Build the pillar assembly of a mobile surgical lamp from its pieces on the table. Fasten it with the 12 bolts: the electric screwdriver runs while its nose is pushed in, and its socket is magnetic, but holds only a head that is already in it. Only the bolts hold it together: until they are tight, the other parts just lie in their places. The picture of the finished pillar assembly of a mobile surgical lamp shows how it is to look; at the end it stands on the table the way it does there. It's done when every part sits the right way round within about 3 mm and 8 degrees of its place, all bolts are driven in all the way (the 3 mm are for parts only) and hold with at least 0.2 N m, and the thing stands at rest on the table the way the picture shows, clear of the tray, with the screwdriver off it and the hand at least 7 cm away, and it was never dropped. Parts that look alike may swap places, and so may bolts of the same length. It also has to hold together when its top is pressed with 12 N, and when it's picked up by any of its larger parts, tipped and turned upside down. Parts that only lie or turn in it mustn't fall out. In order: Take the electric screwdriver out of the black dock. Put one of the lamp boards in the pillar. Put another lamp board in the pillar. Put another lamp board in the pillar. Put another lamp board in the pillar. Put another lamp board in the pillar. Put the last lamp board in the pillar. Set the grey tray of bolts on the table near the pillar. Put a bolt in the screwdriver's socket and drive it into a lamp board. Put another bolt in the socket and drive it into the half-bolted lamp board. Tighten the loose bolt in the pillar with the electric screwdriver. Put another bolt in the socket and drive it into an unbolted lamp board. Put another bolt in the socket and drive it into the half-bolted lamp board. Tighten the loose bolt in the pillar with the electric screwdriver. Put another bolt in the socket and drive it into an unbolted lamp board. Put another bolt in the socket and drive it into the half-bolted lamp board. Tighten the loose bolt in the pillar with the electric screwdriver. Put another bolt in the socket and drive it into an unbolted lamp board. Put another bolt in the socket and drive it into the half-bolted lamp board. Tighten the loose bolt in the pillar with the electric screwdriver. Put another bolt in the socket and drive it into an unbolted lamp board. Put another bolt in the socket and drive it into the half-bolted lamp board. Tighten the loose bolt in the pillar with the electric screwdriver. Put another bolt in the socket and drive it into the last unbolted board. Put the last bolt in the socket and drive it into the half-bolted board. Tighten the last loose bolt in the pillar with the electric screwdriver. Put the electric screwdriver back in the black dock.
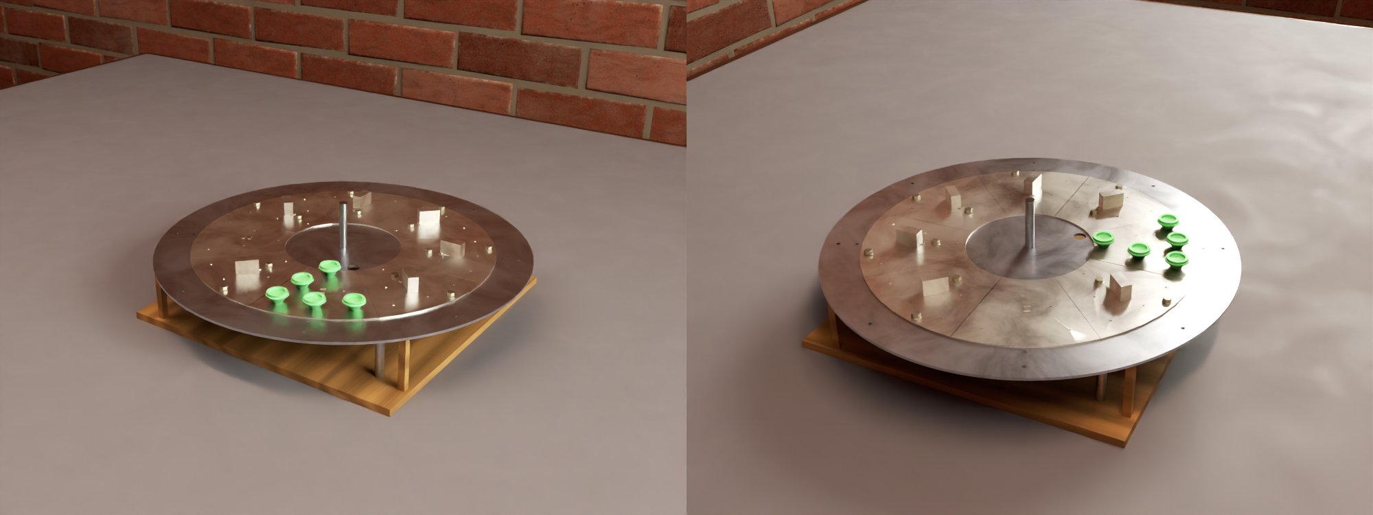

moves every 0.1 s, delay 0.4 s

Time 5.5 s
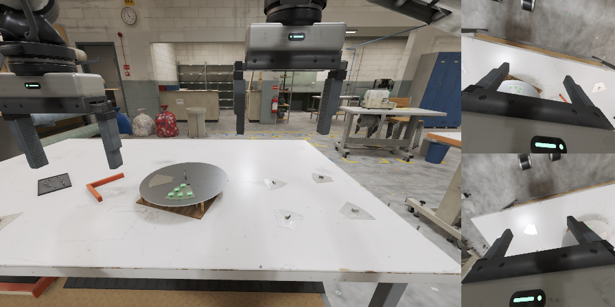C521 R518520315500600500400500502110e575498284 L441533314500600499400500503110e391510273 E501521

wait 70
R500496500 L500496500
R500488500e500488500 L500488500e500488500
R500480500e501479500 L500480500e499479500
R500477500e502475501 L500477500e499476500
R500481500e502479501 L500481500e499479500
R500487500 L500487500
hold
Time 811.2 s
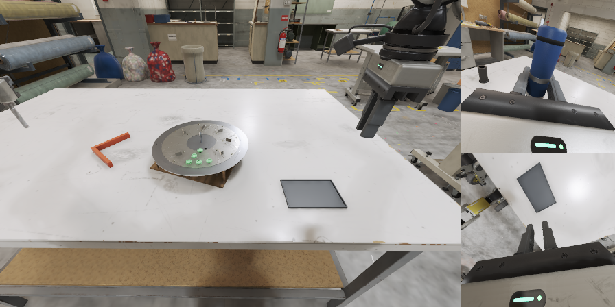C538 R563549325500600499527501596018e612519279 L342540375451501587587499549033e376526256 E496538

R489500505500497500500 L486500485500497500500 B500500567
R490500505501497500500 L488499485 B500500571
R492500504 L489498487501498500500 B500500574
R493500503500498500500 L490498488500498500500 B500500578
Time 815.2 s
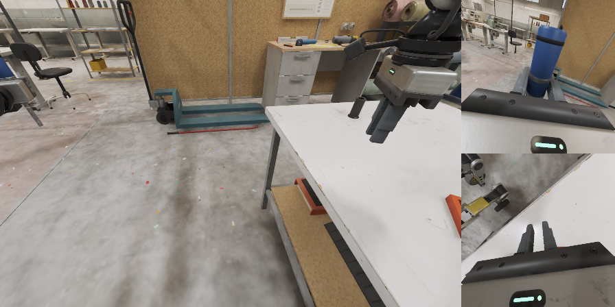C538 R568550322500600500531500595018e615521274 L349541382455500589589500545033e379526262 E496538

B567500500
B564500501
R501500499 B559500501
B553500500
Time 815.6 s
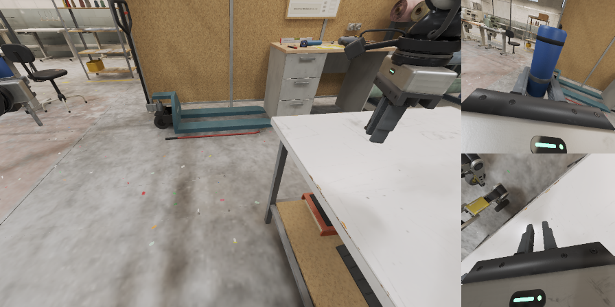C538 R568550322500600500531500595018e615521274 L349541382455500589589500545033e379526263 E496538

B546500500
B538500500
B529500500
B520500500
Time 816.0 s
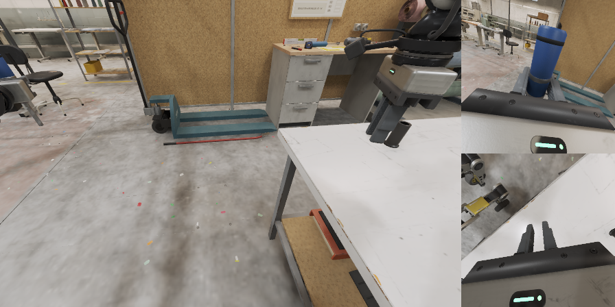C538 R568550322500600500531500595018e616521274 L349541382455500589589500545033e379526262 E496538

B511500500
B503500499
R502499498500501500500 L503498501500501500500 B500500494
R505499496500502500500 L508498506500502500500 B499500487
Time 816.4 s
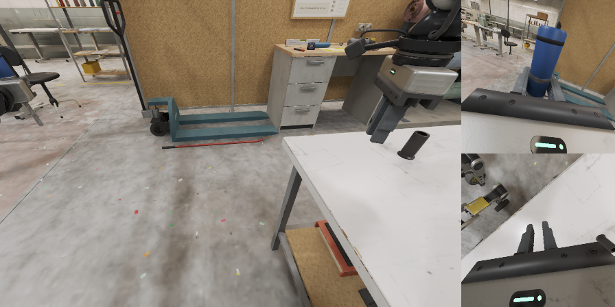C538 R568550322500600500531500595018e616521274 L349541382455500589589500545033e379526262 E496538

R509500495500503501500 L515499513500503500500 B500500479
R511501493500503501500 L519499516500503500500 B501500472
R512500491500503500500 L520499516500503500500 B501500465
R512500491500503500500 L520500516500503500500 B500500458
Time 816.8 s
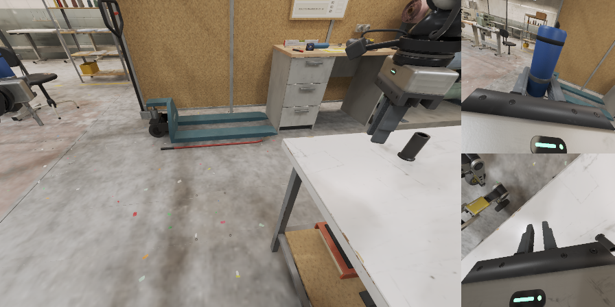C538 R569550321500600500532500595018e616522274 L351541384457500590590500543033e380526263 E496538

R512500491500503500500 L519499515500503500500 B500500452
R511500492500503500500 L519498514500503500500 B500500446
R510500493500503500500 L517499513500502500500 B500500441
R509500493500503500500 L517499512500502500500 B500500436
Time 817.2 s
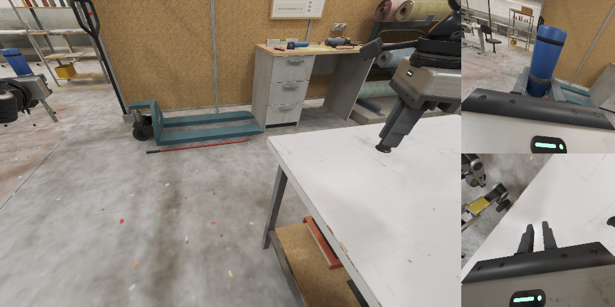C538 R574550318500600500537500593018e619523269 L359541390461501592592500539033e383527269 E496538

R509500492500502500500 L516498511500503500500 B500500431
R508500493499502500500 L515499510 B500500427
R507499494499502500500 L514499509501502500500 B500500423
R506499495500502500500 L512499508500502500500 B500500420
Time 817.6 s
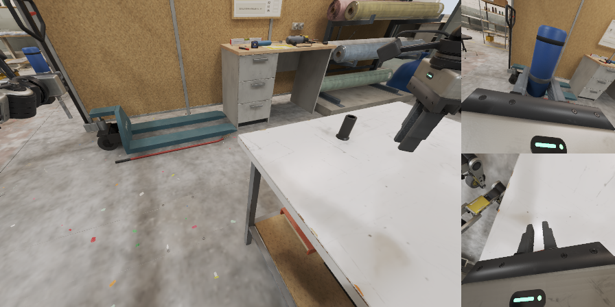C538 R578550315500600500541500591018e621524265 L366541396464501593593500536033e387527274 E496538

R506500495 L510499507500502500500 B500500418
R505500496500501500500 L509498505 B500500416
R503500497500501500500 L508499504500501500500 B500500415
R503500497500501500500 L505499503 B500500414
